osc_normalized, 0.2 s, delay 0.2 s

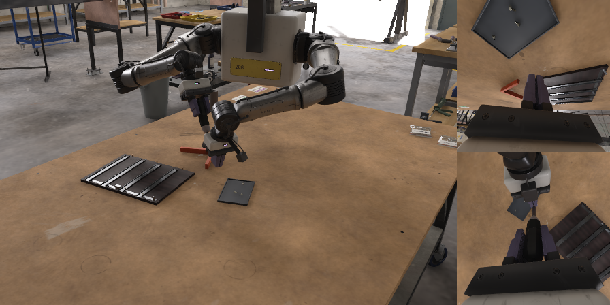R 483 -57 240, 40 45 -80, 76 -65 1, 27. L 558 28 111, -19 -22 -96, 77 -64 0, 2. Base. Camera 1660 472 705, -85 -31 -43, -35 94 2

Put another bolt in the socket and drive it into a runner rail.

[0.000, 0.000, 0.000, 0.000, 0.000, 0.000, 1.00, 0.001, 0.004, -0.005, 0.000, 0.000, 0.000, 0.99, 0.000, 0.000, 0.000]
